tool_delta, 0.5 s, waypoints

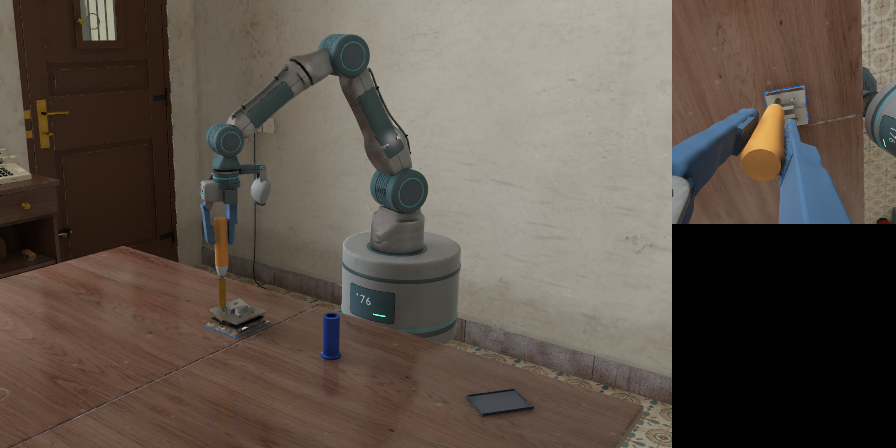R -263 520 1726, 0 100 0, 92 0 40, 32. Base. Camera 1505, 0 27 96, 100 -1 0

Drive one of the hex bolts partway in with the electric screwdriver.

R498492463500500500468
